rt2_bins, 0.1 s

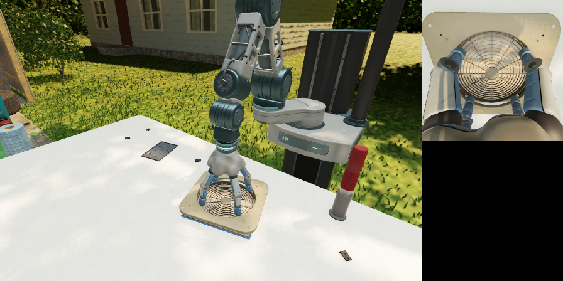R 481 -61 45, 0 3 -100, 46 89 2, 144, tips 0 -85 160, 83 0 161, 0 79 163, -79 0 163. Base. Camera 928 266 523, -67 -58 -47, -65 76 0

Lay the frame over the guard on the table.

0 129 127 128 128 128 128 0 128 128 128 128 128 128 128 128 128 128 128 128 128 128 128
